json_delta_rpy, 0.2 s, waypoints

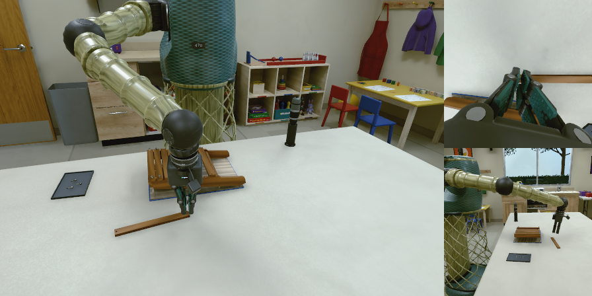R 884 -36 66, -17 0 -99, 2 -100 0, 6. Base. Camera 1463 4 517, -89 8 -45, 8 100 2

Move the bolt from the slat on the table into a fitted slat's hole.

{"arm": {"position": {"x": -15.1, "y": 3.5, "z": 31.5}, "rotation": {"roll": 1.1, "pitch": -1.5, "yaw": 1.5}, "grip": 0.00}}
